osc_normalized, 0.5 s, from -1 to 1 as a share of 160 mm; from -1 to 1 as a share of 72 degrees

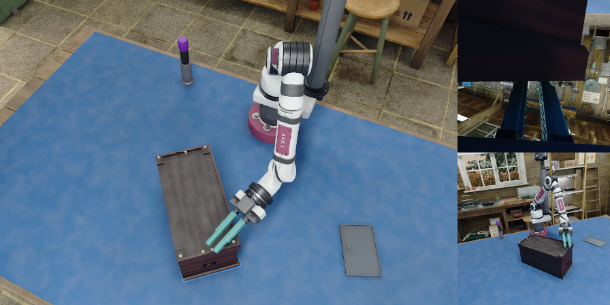R 527 40 165, 90 -34 -28, 35 94 -2, 13. Camera 835 221 1068, -51 -24 -82, -42 91 0

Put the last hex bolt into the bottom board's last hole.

[-0.080, 0.291, 0.160, 0.000, 0.000, 0.000, 1.00]
